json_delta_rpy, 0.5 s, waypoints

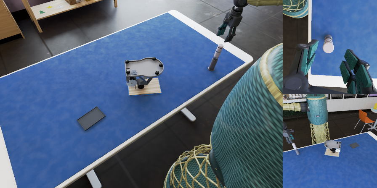R 631 -375 287, 0 7 -100, 100 -3 0, 62. Base. Camera -41 544 981, 55 -27 -79, -44 -90 0

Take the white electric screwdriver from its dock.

{"arm": {"position": {"x": -5.0, "y": -0.9, "z": -37.9}, "rotation": {"roll": -3.6, "pitch": 0.2, "yaw": 1.8}}}
